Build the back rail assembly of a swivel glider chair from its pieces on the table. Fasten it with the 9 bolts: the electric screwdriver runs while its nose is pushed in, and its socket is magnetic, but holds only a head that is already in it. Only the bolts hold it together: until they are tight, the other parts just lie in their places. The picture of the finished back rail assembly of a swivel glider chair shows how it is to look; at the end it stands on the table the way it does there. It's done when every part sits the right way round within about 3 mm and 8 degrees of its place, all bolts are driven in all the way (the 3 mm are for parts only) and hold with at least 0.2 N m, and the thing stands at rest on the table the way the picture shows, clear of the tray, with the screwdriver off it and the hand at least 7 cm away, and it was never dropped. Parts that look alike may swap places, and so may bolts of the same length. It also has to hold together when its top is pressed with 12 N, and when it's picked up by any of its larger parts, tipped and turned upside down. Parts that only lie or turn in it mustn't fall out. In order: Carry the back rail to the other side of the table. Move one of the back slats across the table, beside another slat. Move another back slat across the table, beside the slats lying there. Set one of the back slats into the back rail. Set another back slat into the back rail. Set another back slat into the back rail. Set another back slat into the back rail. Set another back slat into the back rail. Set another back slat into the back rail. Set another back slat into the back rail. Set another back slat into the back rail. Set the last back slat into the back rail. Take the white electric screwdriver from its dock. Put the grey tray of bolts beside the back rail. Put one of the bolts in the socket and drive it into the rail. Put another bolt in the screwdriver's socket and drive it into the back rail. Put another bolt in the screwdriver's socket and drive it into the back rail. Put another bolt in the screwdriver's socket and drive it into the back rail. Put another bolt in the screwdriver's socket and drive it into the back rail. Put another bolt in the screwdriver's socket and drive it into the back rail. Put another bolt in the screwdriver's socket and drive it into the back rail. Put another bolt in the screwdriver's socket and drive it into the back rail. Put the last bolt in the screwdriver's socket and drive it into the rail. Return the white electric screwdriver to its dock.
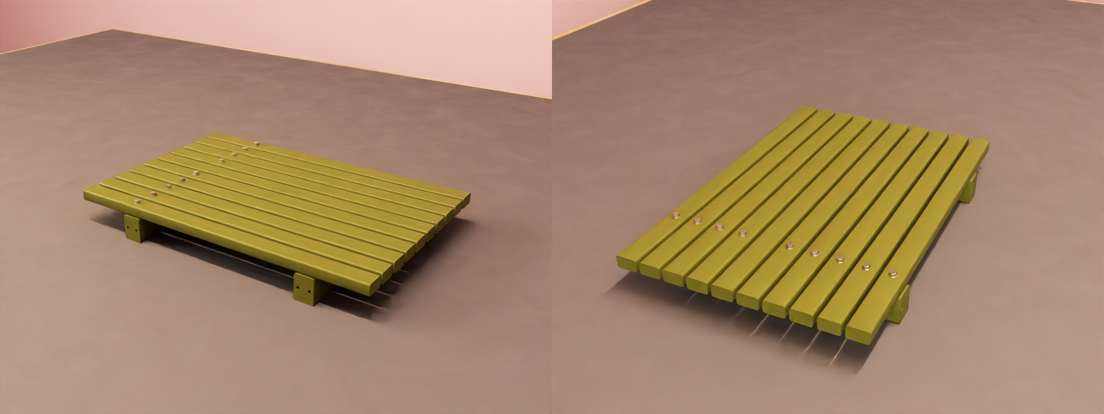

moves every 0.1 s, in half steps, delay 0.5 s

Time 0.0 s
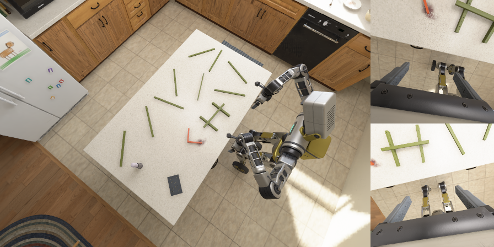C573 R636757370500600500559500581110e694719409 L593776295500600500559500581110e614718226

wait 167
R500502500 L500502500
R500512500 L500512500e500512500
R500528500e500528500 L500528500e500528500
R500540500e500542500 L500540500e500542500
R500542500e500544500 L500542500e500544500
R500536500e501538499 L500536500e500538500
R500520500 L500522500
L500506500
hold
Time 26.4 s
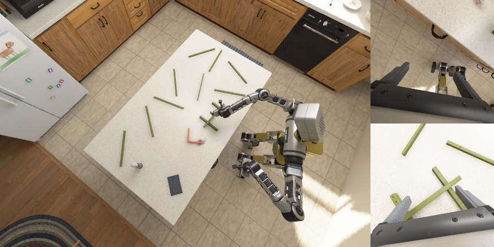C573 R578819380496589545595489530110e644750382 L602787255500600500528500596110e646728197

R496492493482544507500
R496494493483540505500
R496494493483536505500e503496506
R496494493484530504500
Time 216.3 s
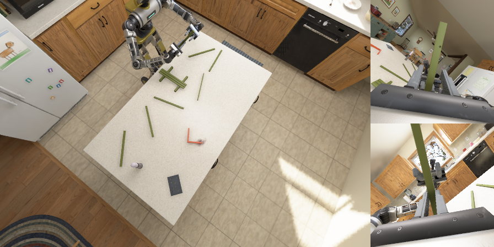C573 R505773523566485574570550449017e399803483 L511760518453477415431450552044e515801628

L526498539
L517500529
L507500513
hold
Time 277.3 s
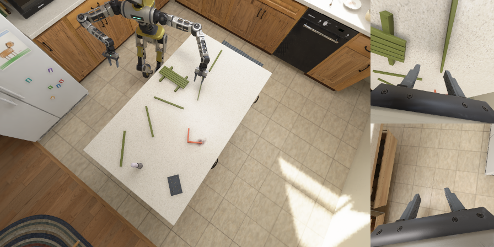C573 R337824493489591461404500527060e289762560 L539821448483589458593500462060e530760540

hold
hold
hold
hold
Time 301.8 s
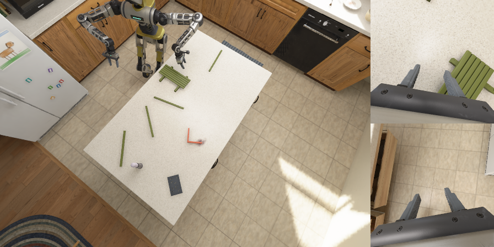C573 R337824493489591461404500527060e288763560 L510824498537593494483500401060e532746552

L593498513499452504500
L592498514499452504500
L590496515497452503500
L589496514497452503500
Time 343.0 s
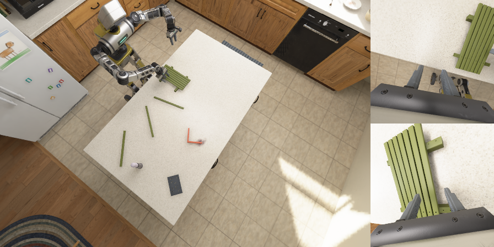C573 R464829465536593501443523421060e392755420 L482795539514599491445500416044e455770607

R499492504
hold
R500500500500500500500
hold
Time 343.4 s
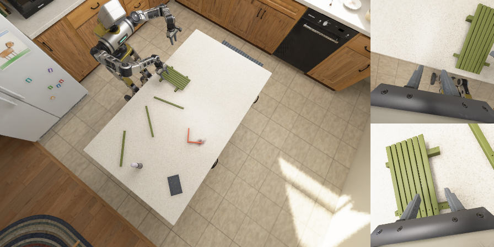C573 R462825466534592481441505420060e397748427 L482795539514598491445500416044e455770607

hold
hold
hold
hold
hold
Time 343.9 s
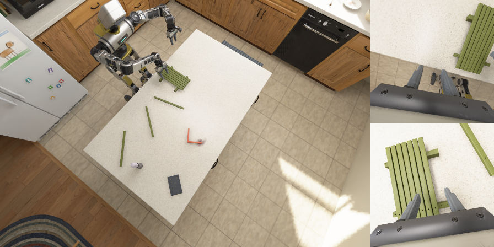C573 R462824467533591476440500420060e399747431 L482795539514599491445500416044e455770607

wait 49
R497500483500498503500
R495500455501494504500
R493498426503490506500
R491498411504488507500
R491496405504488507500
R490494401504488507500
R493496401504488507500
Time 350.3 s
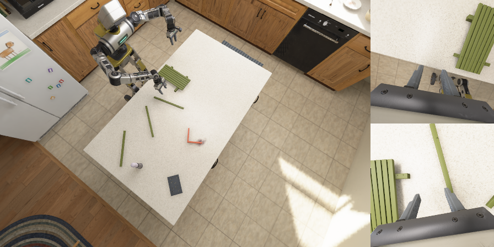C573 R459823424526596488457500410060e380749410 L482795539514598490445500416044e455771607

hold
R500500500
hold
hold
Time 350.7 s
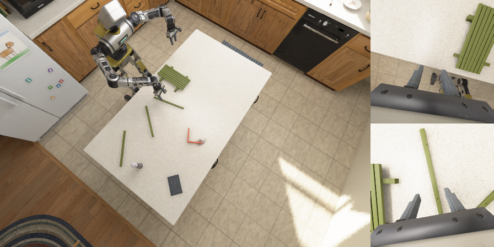C573 R458824413524597491462500408060e376752407 L482795539514598490445500416044e455771607

hold
hold
hold
hold
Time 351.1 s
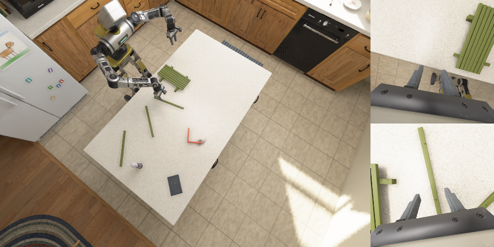C573 R458825412524597490462500408060e376753406 L482795539514599491445500416044e455771607

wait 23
R497510500500500500476
R490530501
R484546504e497514497
R482554507 Le499492504
R486550505
R491546503
R496540501
R499528501
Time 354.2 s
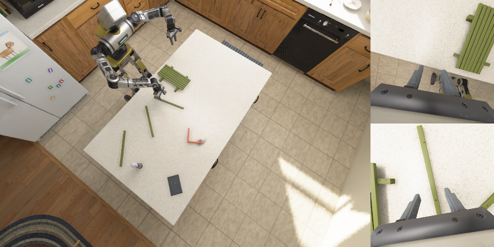C573 R457828412524597490462500408060e375754406 L482795539514599490445500416044e455771607

R500518500
hold
hold
R500500500500500500464
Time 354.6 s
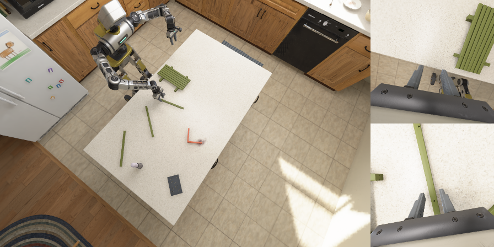C573 R454839413524597490462500408036e375758406 L482795539514598491445500416044e455770607

hold
hold
hold
hold
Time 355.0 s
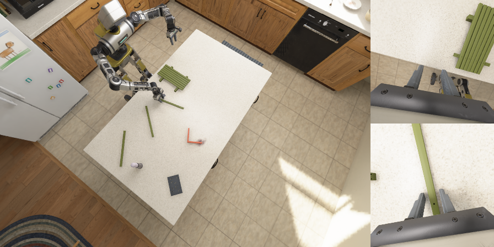C573 R453843413524597490462500408036e376760406 L482795539514599491445500416044e455770607

hold
hold
hold
hold
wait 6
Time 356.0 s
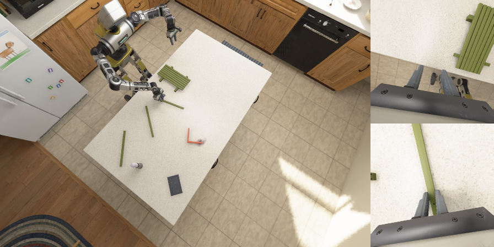C573 R454843413524597490462500408017e376761406 L482795539514599491445500416044e455770607

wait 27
R500496500
R500474500
R500444500 L499500499499500501500
R497428514507502496500 L495498483484500507500
R497430534519502490500e468468484 L489498463469498514500
R496438554531504481500 L487496446459496521500
R498446572544504474500 L485496439452494525500
R500450583550504471500 L483494436447494526500
R502450588553504471500 L481492437446496527500
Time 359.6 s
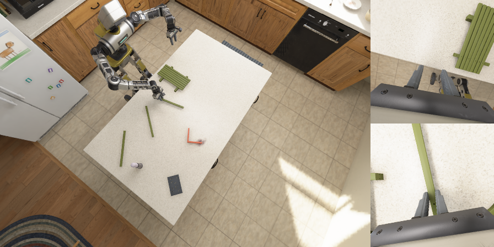C573 R453835414524597491462501408017e375758405 L481795538513598489445498416044e455770607

R500448586554504473500 L481492437446496527500
R496444582554504473500e454530487 L481492437447496529500
R492442580554502473500 L481490437447498529500e490522504
R490440579554500473500 L483488439447500529500
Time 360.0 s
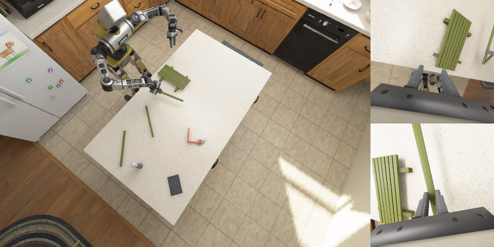C573 R452822427539591515461531413017e365754401 L478794526499591458451462421044e453771610

R489440578554500473500 L484486440449500530500
R489444578554500475500 L484488443450500532500
R492446575548498478500 L484484446450500529500
R492450566544496479500 L482484447453500529500
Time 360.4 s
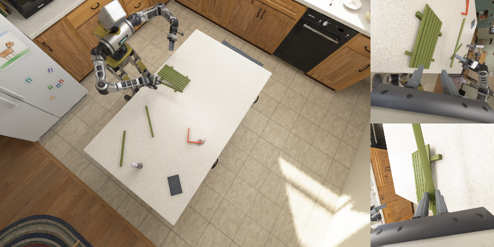C573 R451809448558565550471573438017e352762397 L474792510482560422468422447044e448774614

R492458555538496482500 L481490443464502524500
R494468542531498486500 L478494440477502514500
R495478532523498489500 L478496446
R495484524517498492500 L478500454
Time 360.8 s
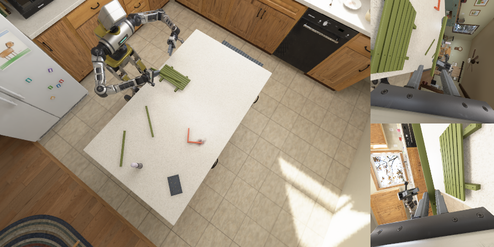C573 R449796464567529569487595472017e347775397 L470789498472521406488402481044e447788609

R498492513510500496500 L479500464500500500500
R500498503 L485500473
L492500486
hold
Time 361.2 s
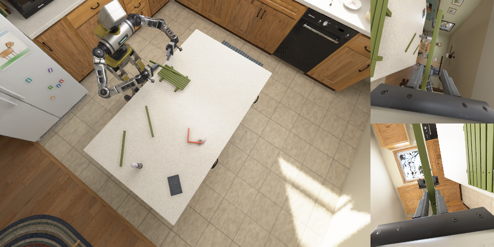C573 R448789474567505574498600496017e346789402 L466787486470500405500400500044e446801599

hold
hold
hold
hold
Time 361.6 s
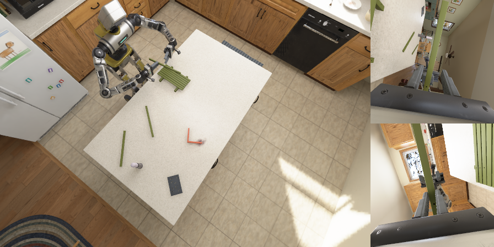C573 R448788476567500574499600500017e346792403 L463787479470500405500400500044e447803595

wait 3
L497500494500500500490
L490500479
L482502467
L481502466500498503500
L485504470
L489502477500500500500
L495500486
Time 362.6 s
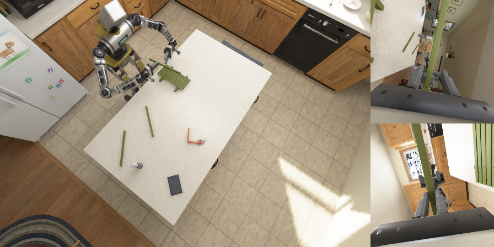C573 R448788476567500574499600500017e346792403 L463787479470500404500400500042e447803595

L499500493
hold
hold
L499500501500500500466
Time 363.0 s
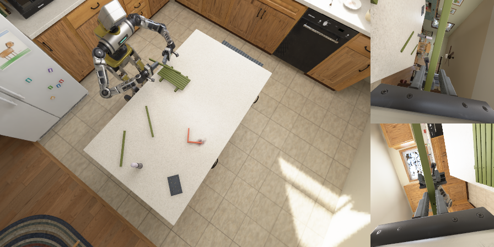C573 R448788476567500574499600500017e346792403 L459788471471499404501400500034e449805589

hold
hold
R500498500
hold
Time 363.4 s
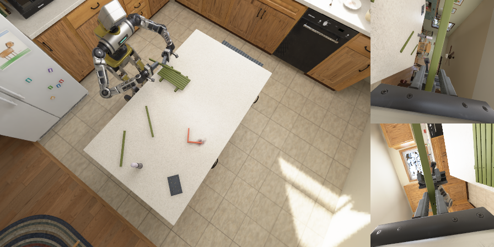C573 R448788476567500574499600500017e346792403 L458788470471500404501400500034e449805588

hold
hold
hold
hold
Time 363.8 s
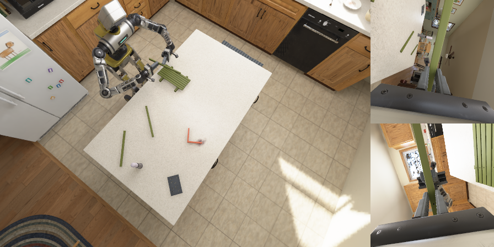C573 R447788476567500574499600500017e346792403 L458788470471500404501400500017e449805588

R500500500499500499527
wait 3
R499500499
R492498483
R482498459
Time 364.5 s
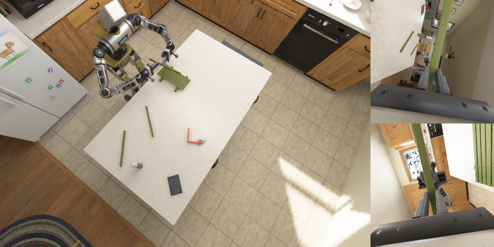C573 R447788476567501574499600500040e346792403 L458788470471499404501400500017e449805588

R474500447
R471502447501500499500
R475502454
R479502462
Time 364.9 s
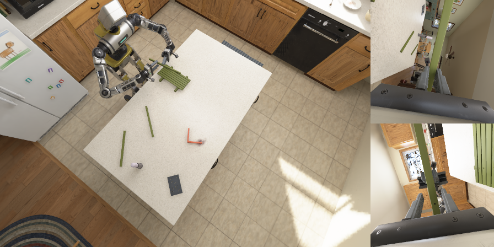C573 R447787474567501574500600500044e345792403 L458788470471500404501400500017e449805588

R486500477
R494500491
hold
hold
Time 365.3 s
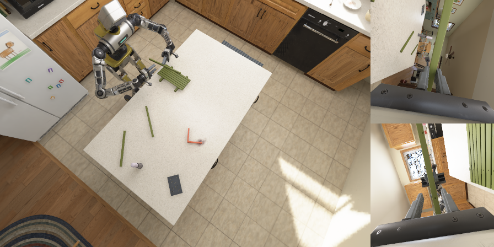C573 R442787464567500574500600500044e337792403 L458788470471500404501400500017e449805588

hold
hold
hold
hold
hold
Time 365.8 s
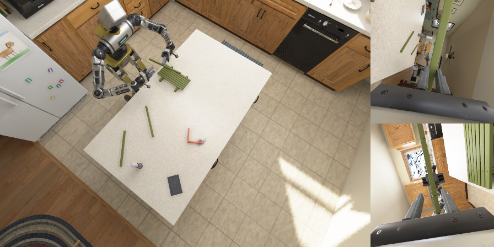C573 R439788460567500574500600500044e332792403 L458788470471500404501400500017e449805588

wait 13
R499500496499500501516 L503502500501500499500
R488506473496502510500 L515520510514500492500
R475514446491504520500 L529540522527500482500
R467518426487504527500 L541554527539502474500
R464520415484504532500 L549562533546502470500
R460522407483506534500 L553566540547504468500e528442509
R456522406484506532500 L555568545547504468500
R455526407484506532500 L555568545549506470500
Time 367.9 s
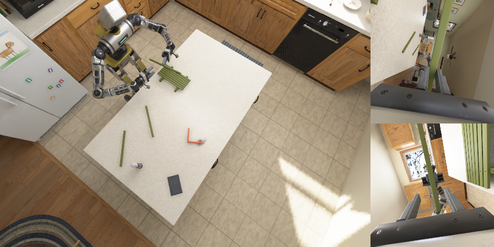C573 R438788458567503574497600499060e331790402 L460790471471504404499400496017e450803589

R453528409484508532500 L553566543550508471500
R453528409484510532500 L553562543550508471500
R455528410483512531500 L553560540548508472500
R456526412483512531500 L546556536541508477500
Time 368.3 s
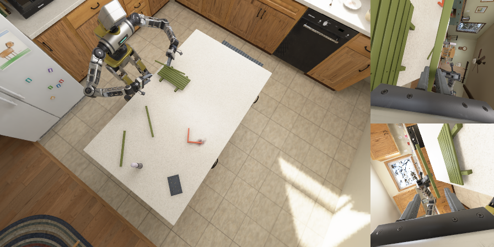C573 R431792439567527569474596488060e322778399 L470803478474540412477409465017e456792592

R456524412481512532500 L535550530534508481500
R455524410480512531500 L521546519520504489500
R455524407481514529500 L510542507
R453524406480516528500 L504536501
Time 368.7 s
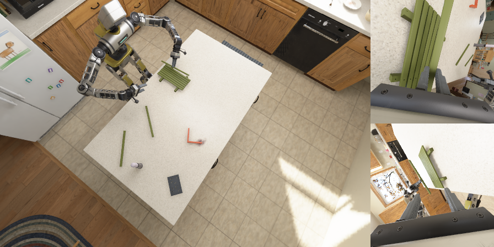C573 R420798419562550561451585479060e316770398 L481817488482574435457435437017e461785589

R453524406478516527500 L501526499500500500500
R453522409480516525500 L500514497
R455518410480516525500e510490496 L500504500
R453518406477518525500
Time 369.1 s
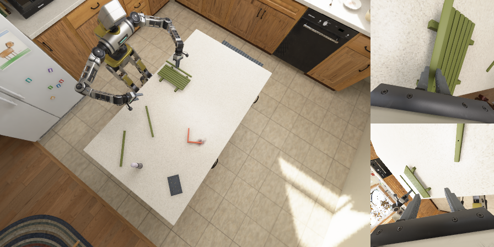C573 R409804397551574545429565474060e314767398 L489830495491590457446459426017e463785583

R453516400477518525500
R453518403477518525500
R455516407474518522500
R455514410474518519500
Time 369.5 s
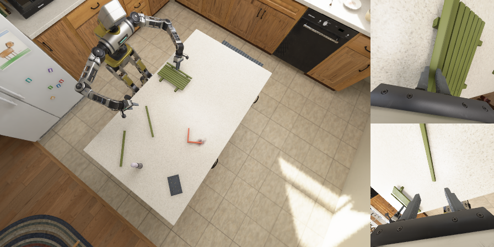C573 R399809376539588527415546475060e316765398 L490835494491590457446459426017e463786583

R456512412474518519500
R460514416476516518500
R463516422477514517500
R468514430480512514500
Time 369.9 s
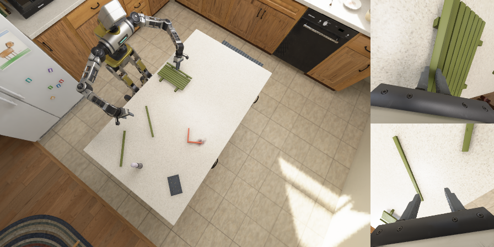C573 R390812357526596509406527481060e319765397 L490835495491590457446459426017e463786583

R477512442484510510500
R482510456487508507500
R488508470491506506500
R493504484494502503500
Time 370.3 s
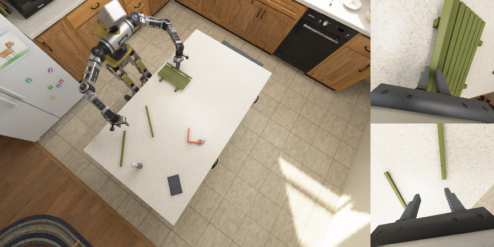C573 R379816336510599487401509492060e325766396 L490835495491590457446459426017e463786583

hold
hold
hold
hold
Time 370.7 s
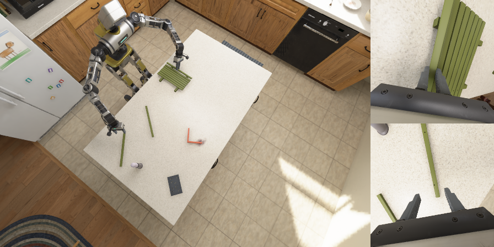C573 R374818325502597477400501498060e330766395 L490835495491590457446459426017e463786583

hold
hold
hold
hold
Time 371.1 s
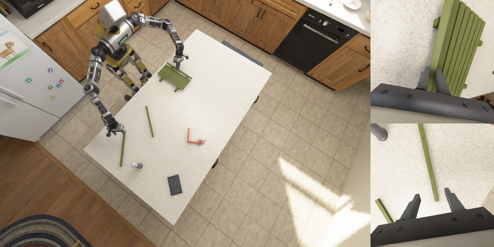C573 R373819323500597474400500499060e330767395 L490835495491590457446459426017e463786583

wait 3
L499504499
L497510500
L497512500
L499508501
L500504500
hold
L500502500
hold
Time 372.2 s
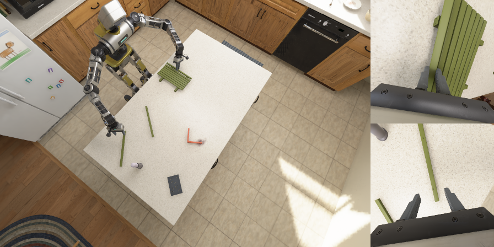C573 R373819323500597474400500499060e330767395 L489837494491590457446459426017e462787583

hold
hold
hold
hold
hold
hold
hold
hold
L500500500
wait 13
L500502497
hold
hold
hold
hold
hold
hold
hold
